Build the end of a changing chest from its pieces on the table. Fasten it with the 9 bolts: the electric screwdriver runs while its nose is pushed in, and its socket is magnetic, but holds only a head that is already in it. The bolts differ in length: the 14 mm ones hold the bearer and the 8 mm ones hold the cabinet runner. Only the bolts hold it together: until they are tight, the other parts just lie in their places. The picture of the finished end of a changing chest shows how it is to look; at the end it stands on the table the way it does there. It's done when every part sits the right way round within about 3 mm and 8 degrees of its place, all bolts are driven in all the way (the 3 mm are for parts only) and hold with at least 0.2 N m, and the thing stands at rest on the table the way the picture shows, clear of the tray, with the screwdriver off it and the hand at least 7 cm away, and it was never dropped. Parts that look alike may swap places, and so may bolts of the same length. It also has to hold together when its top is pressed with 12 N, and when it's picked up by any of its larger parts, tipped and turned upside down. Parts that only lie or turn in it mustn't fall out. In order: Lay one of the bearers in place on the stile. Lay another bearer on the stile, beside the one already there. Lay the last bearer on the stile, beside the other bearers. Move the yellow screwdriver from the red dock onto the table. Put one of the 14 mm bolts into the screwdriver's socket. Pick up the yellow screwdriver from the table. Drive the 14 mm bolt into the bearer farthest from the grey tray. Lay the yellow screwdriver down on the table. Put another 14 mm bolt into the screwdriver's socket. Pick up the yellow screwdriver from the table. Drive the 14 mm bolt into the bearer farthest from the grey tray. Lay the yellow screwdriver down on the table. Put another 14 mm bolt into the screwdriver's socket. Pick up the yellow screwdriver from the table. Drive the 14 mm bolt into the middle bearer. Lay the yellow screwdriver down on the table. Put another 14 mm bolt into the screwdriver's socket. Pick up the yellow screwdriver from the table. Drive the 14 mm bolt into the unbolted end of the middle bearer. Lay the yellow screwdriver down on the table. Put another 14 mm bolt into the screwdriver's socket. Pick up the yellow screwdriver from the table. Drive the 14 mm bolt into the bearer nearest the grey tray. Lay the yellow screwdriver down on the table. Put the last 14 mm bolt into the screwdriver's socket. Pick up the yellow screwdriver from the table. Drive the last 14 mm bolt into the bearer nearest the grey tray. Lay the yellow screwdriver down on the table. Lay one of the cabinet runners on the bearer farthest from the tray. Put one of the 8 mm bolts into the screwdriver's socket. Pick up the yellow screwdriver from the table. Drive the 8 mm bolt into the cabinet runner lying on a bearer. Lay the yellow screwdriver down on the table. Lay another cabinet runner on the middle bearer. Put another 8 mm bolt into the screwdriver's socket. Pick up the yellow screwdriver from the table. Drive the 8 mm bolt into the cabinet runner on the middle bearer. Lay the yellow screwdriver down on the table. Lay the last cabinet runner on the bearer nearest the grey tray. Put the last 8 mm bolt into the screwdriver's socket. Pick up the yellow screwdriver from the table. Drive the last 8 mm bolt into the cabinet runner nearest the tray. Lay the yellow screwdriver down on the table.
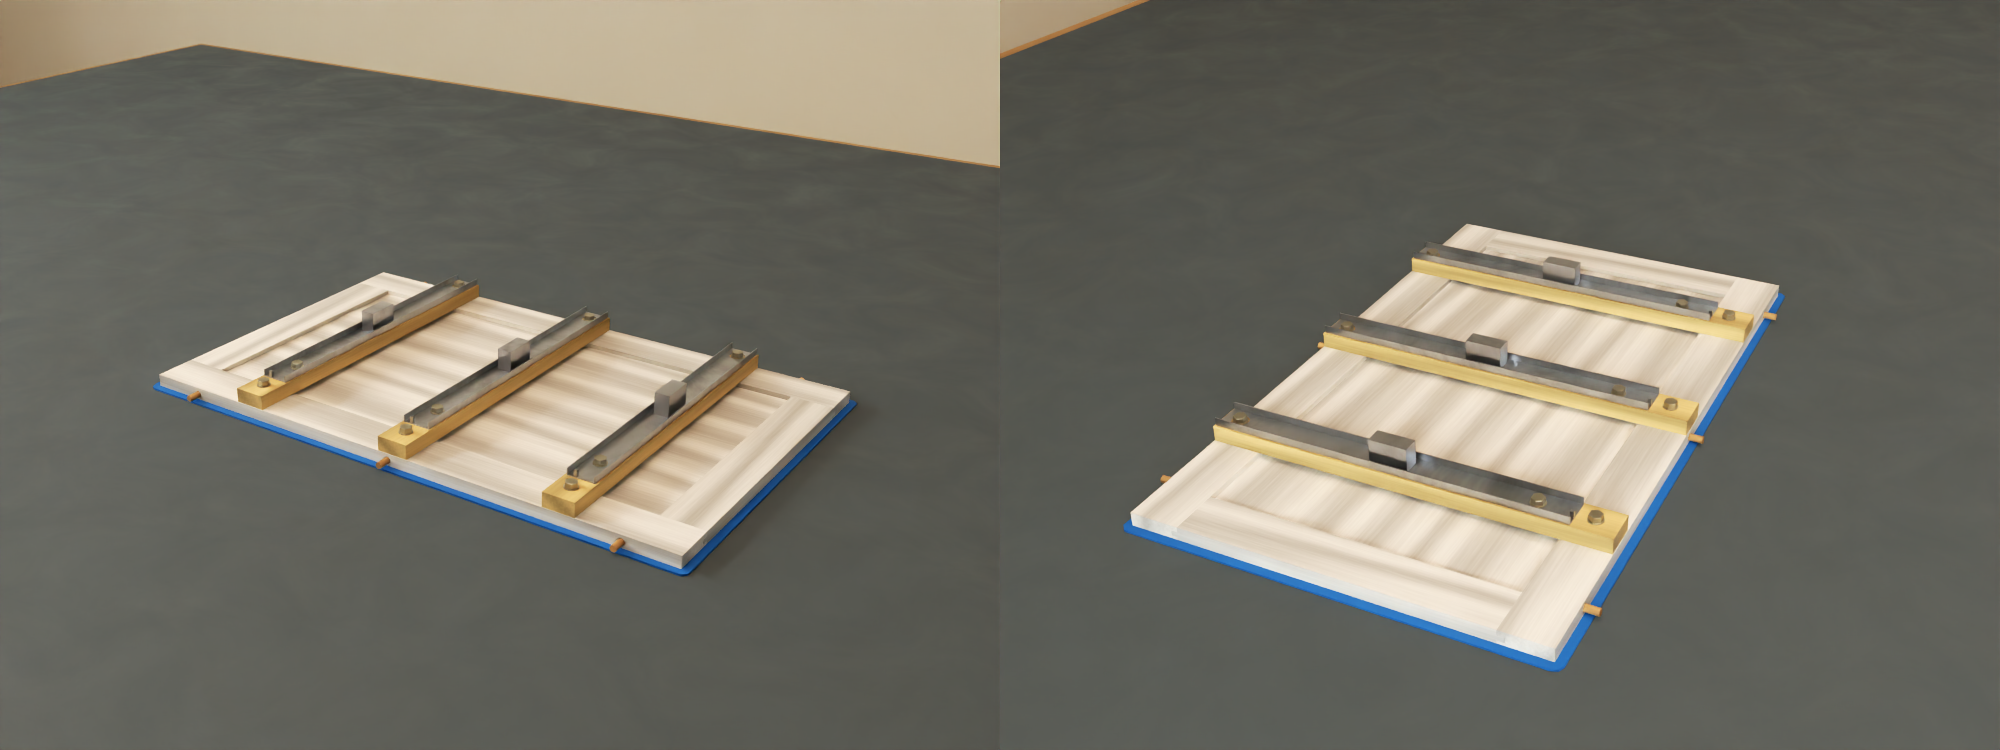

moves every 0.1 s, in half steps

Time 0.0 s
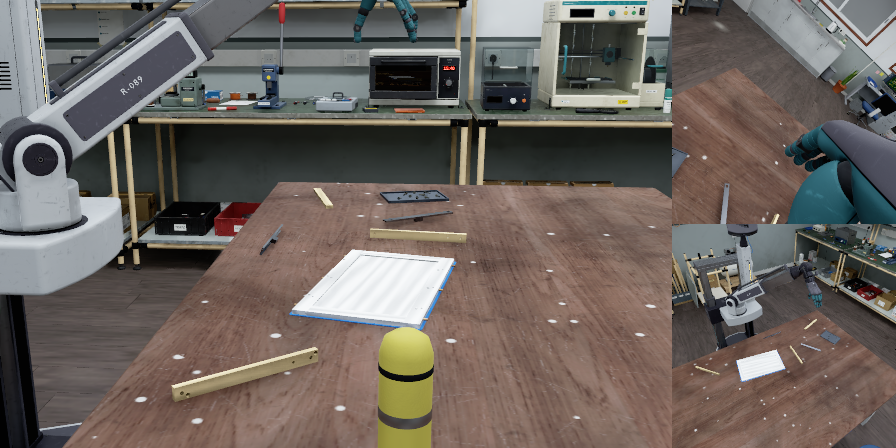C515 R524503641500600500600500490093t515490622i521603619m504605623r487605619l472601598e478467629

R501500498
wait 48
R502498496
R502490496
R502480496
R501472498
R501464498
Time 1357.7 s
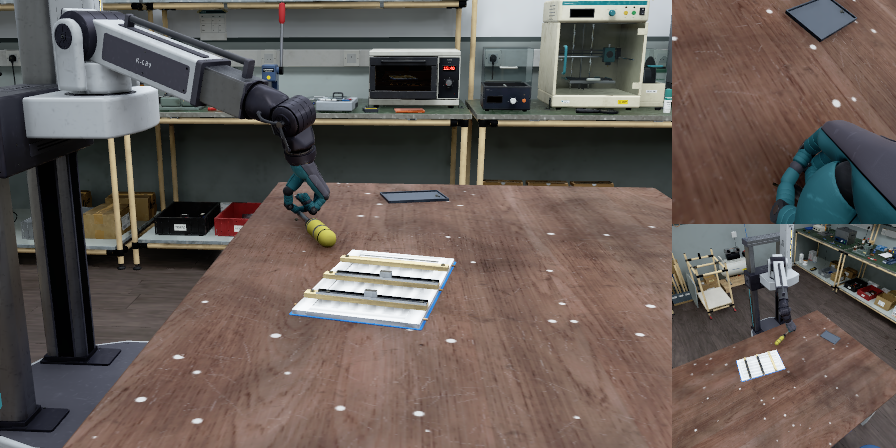C515 R476596630454589503582541540000t518545603i520553602m507533570r492529564l482531557e457534626

R498502508t500502499m500500501l501500502
R497502510i500498499m500500503r500500501l501500503
R497500510t500501499m500500504r500500502l501500504
R497498510i500499499m500500505r499500503l501500504
R496500507t500501500m500501504r499500503l501500504
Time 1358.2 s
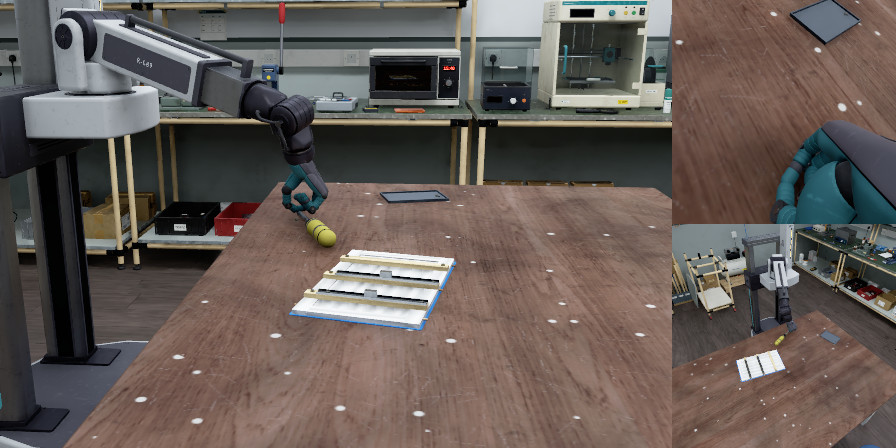C515 R475596632454589502582541540000t518545603i520553602m507533573r492529566l483531559e456534629

R498500504m500501504r499500503l501500504
Ri500499500
Rm499501503r500500501l501501503
Rt500501499r500500501
hold
Rm500500501l500500502
Rm500500501
hold
Rm500500501
hold
hold
hold
hold
hold
hold
hold
Rr500501500
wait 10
R502498501
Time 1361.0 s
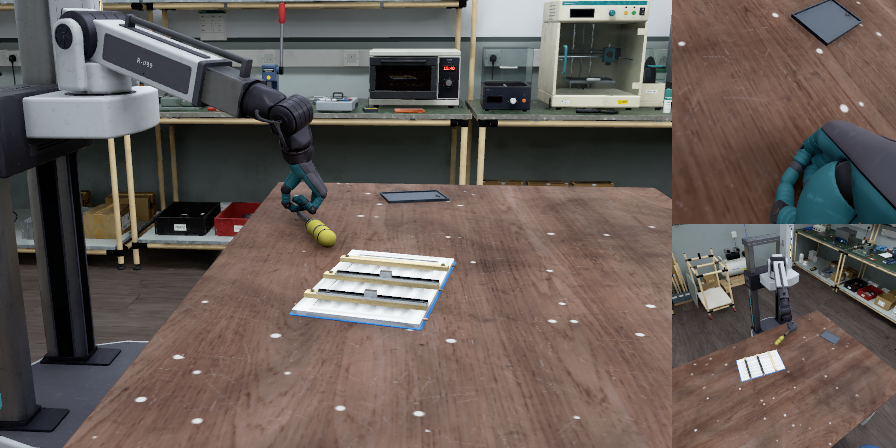C515 R474596633454589503582541540000t518544603i520554603m506534580r492530573l482531565e455534629

R502492501t500497500i500503500m500501503r500500502l501501502
R499482502t500492501i499507501r499501503l500501502
R500472500502500496500t500489502i499509502m500502504l500501502
R504468497500500491500t500496500i500502501m500501503r500501503l500501502
R508470488499500484500t500496500i500502501m500501503r500500502l500501502
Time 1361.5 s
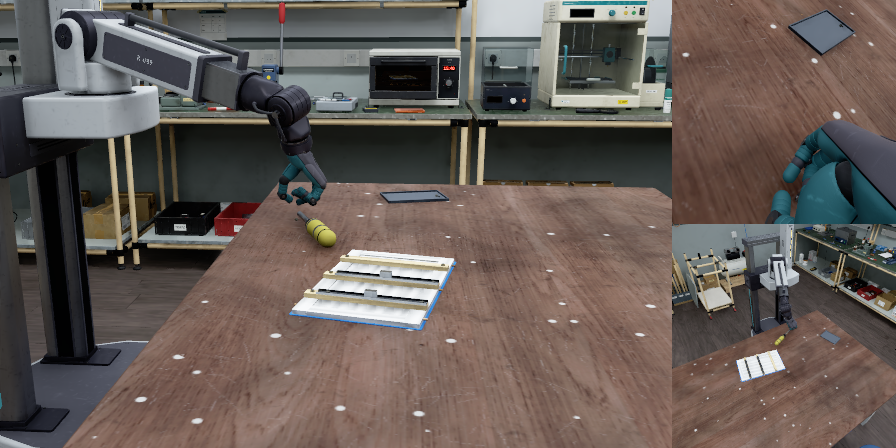C515 R474591633457590503583538541000t518535605i519561604m507535584r491531576l482532567e454530629

R512476481498500477500t500495500i499504501l500501502
R513482475498500474500t500491500i498508501m500501502r500500501l500500503
R513486475498500472500t499490500i498510501
R513486475499500470500t499490501i498511500l500500501
R515486476499500470500t499492501i499508500l500500501
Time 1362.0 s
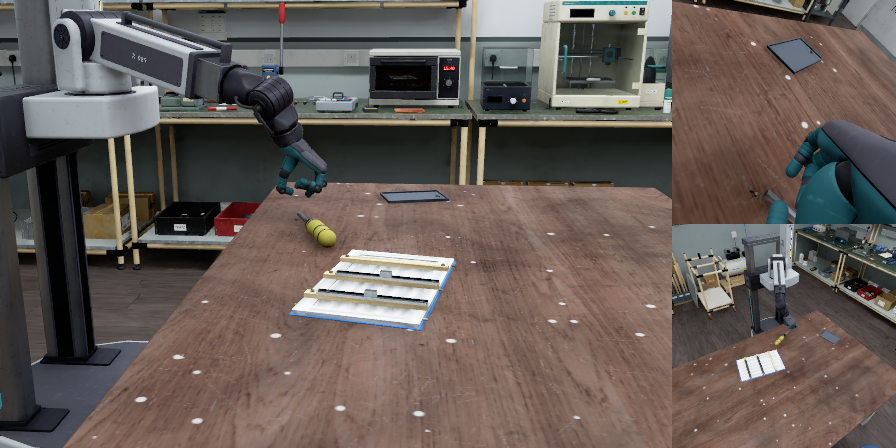C515 R478586627480598501590518540013t517525604i517571605m507536587r491531578l482532570e446527626

R515486476498500472500
R514488478499500475500t500498500
R509492482498500481500
R505496489499500488500
hold
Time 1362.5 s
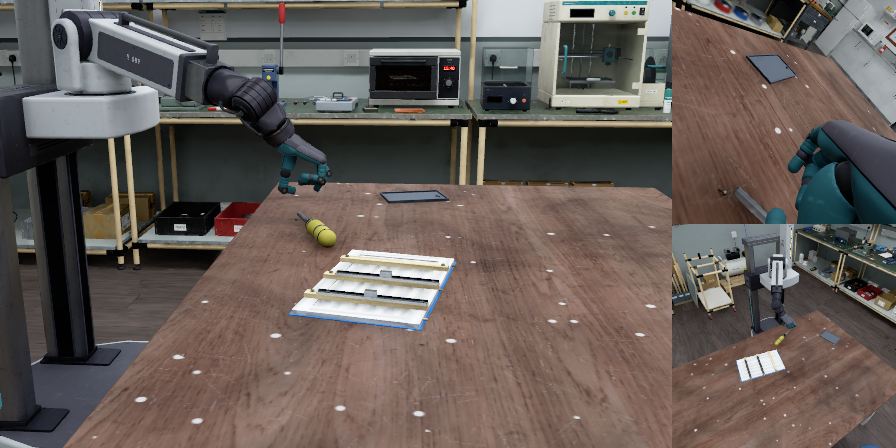C515 R482583622499600501591500540020t517521605i517575605m507536587r491531578l482532570e440527622

hold
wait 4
Rt500500501i500501501
Rt501496506i500507508m499505509r500501504l500500501
Rt501486513i500516513m498520525r498510523l500502511
Rt498476515i502521513m497549535r496530540l495521530
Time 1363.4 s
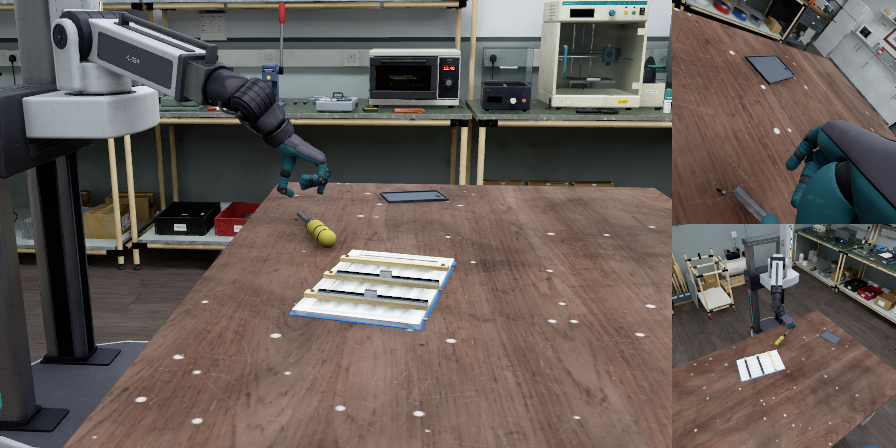C515 R482583622500600501591500540039t518513614i516586616m505547603r491535592l482533576e439527622

Rt497475511i504521506m498559527r495565537l491547533
Rt498482504i505513501m500548512l490563517
Rt500491501m500526501r500540504l495547503
Rm500511499r501516497l499524495
Rt500499500i500501500r501510497l500510496
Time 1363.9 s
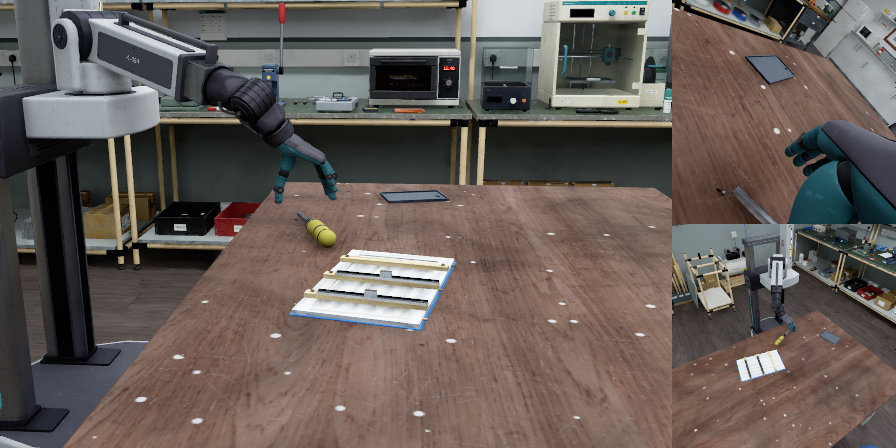C515 R482583622500600501591500540093t516490622i522603619m504604623r487600621l472596601e439527622

Rl500506497
R504500497t499503500i500498501m500497500r500500499l500498501
R507502490t499506500i500494502m500493500r500494500l500493503
R511502479t500509500i500491503m500490500r500490500l500491504
R515500467t500511500i500490503m500489500r500489500l500492503
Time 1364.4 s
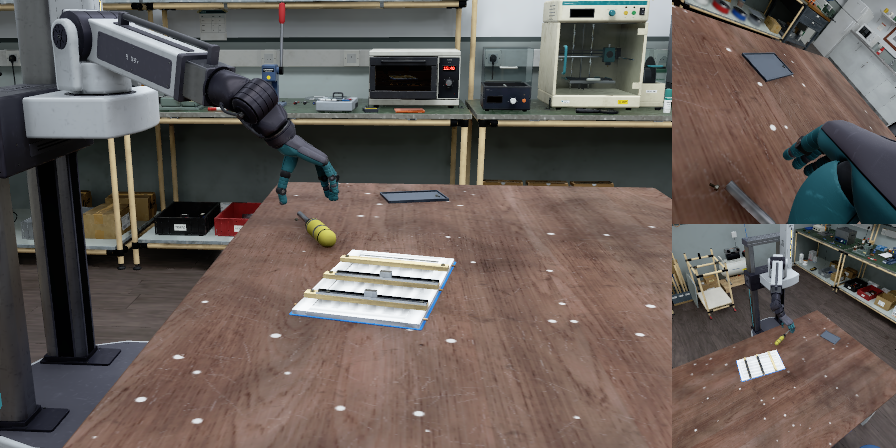C515 R483583619500600501591500540084t515498622i521597621m504597623r487596620l472592603e441527620

R519500458t500511500i500490502m500489500r500489500
R522500453t500511500i500489502m500489500r500489500l500496502
R524500449498500499500t500504500i500499500m500501500r500496500l500499501
R524500449t500505500i500497501m500500499r500497500l500497501
R523500451t500508500i500496501m500499500r500498500l501497501
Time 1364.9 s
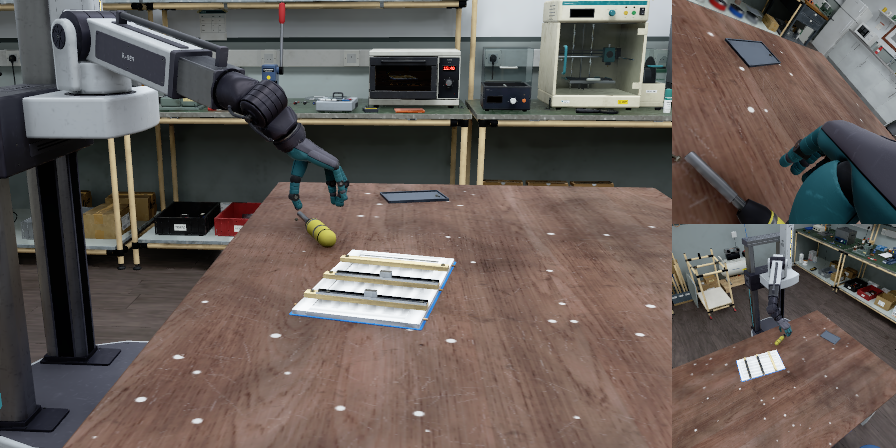C515 R488583607500600500591500541066t515508622i521588623m504590623r487586620l472588605e447528609

R522500453t500510500i500494501m500496500
R518500460t500509499i500494500m500495500
R515500471t500507499i500496500m500496500l500499500
R508500484i500496500
R505502494t500504500i500497500m500496500
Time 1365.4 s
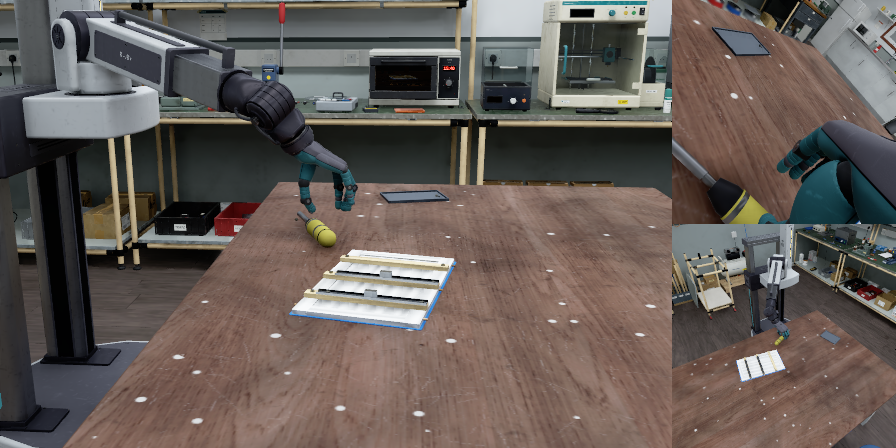C515 R492583598500600500591500541046t515520621i521580623m504584623r487584620l472585606e451528600

Rt500503499i500496499
Rt500491501i500504500m500501500
R500500500m500502500
hold
hold
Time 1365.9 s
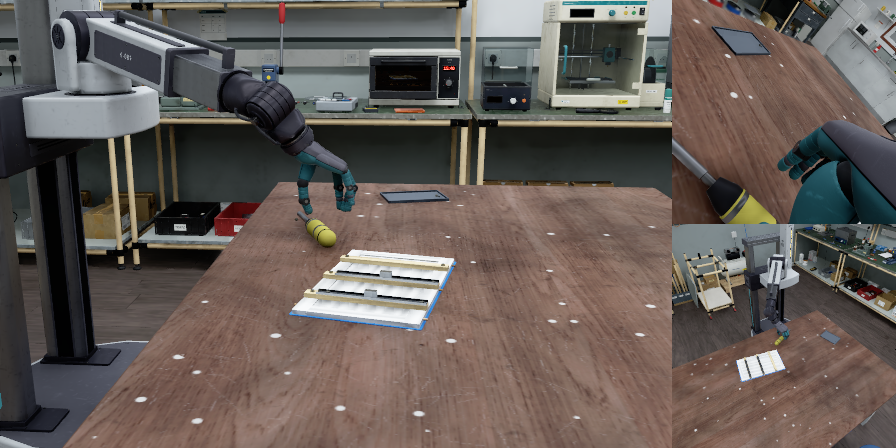C515 R492583598500600500591500540056t515512622i521583624m504583623r487584620l472584605e451528600

hold
Ri500501500
hold
Ri500500499
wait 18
R500502500
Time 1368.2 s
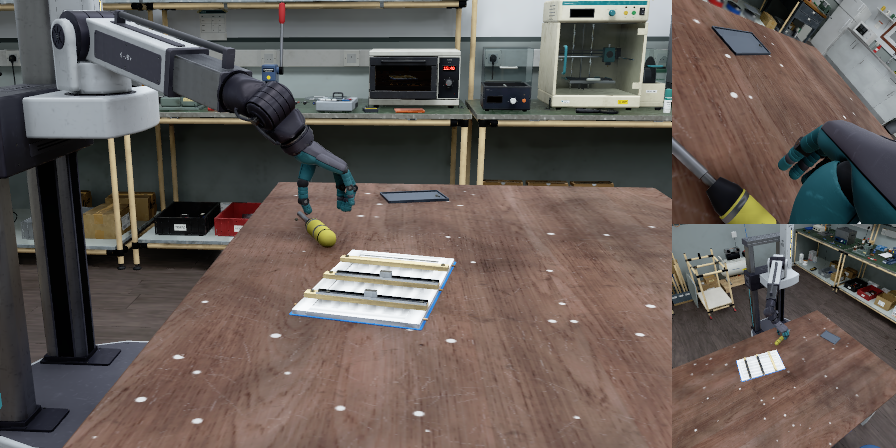C515 R492583598500600500591500540056t515512622i521583623m504583623r487584620l472584605e451528600

R496508498500504500500
R493518496500508500500
R491528495500514500500
R489536495500514500500
R493538496500510500500
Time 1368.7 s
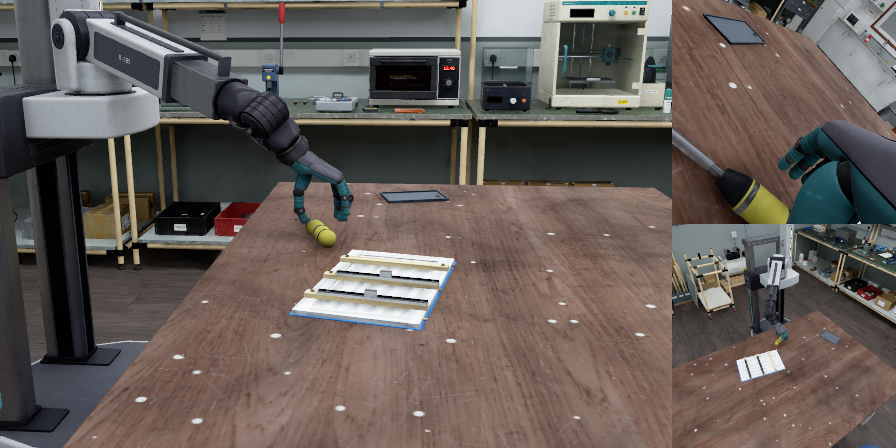C515 R491588597500600500594500534056t515512622i521583623m504583623r487584620l472584605e448533601

R496532498500506500500
R498522499
R500514500
hold
hold
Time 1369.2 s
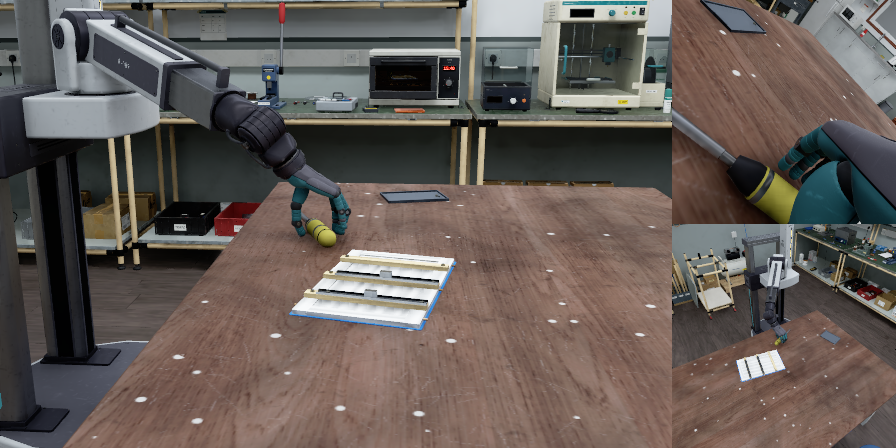C515 R489594597500600500595500530056t515512622i521583623m504583623r487584620l472584605e447537601

hold
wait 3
Rt500503500i500495501m500497500r500497500l500503499
Rt500505500i500493501m500495500r500495500l500501500
Ri500494500m500495500l500502500
Ri500499500m500495500r500495500l500501500
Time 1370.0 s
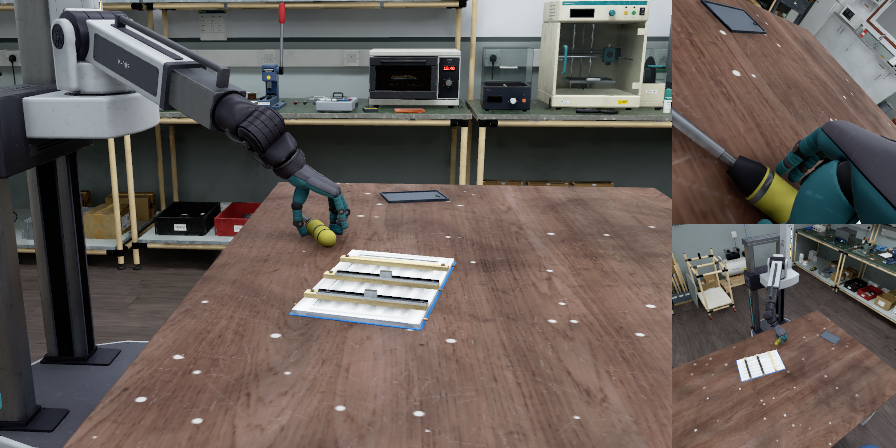C515 R489594597500600500595500530046t515516622i521577623m504579623r487579620l472587605e447537601

Ri500501500m500495500r500495500l500498501
Rt500501500i500497500m500495500r500495500l500496501
Rt500501500i500493500m500495500r500495500
Rt500502500i500491500m500495500r500494500l500496501
Rt499503500i500492500m500495500r500494500
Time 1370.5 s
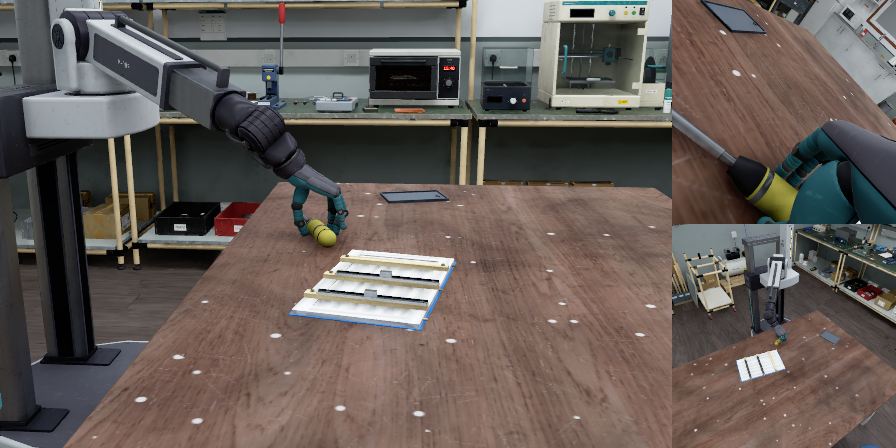C515 R489594597500600500595500530038t516518622i521570623m504571623r488571620l472582606e447537601

Rt499504500i500492500m500495500r500494500
Rt500505499i500492499m500495500r500494500l500497501
Rt500506500i500496500m500495500r500494500l500497501
Rt500501500i500498500m500495500r500494500l500496501
Rt500504499i500497499m500499499r500498499l500495501
